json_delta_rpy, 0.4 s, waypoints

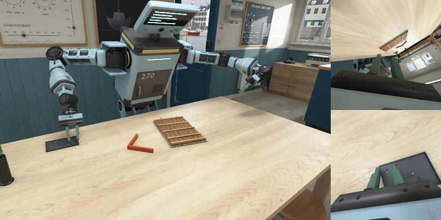R 238 -561 792, 63 -12 -77, -18 -98 0, 30. L 466 456 960, -17 -81 -56, 58 -54 60, 28. Base. Camera 1239 -709 1321, -76 54 -37, 57 82 3

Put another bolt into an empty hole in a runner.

{"right": {"position": {"x": 0.0, "y": 0.2, "z": -3.8}, "rotation": {"roll": 0.0, "pitch": 0.0, "yaw": -1.8}, "grip": 0.12}, "left": {"position": {"x": 0.1, "y": -0.1, "z": -0.2}}}
